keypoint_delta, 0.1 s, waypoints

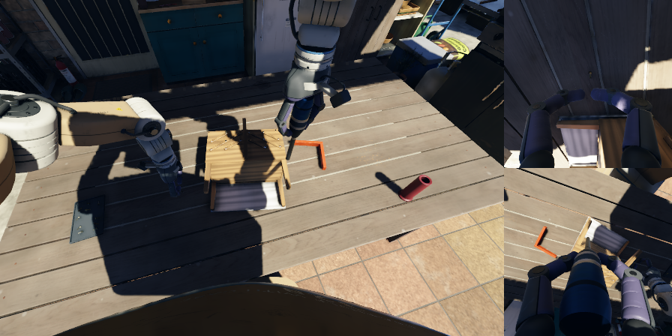R 97 330 336, 0 100 0, -87 0 -50, 23, tips 0 -21 145, 0 19 145. L -246 627 358, -1 100 0, -7 0 100, 7, tips 0 12 130, 0 -12 130. Base. Head 0 55. Camera 676, 0 82 57, 100 0 0

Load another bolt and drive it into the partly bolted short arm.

R500499500487500493512500507t500521491i500470485 L500521505500499496499500505t500500500i500500500 B500500500 E498497
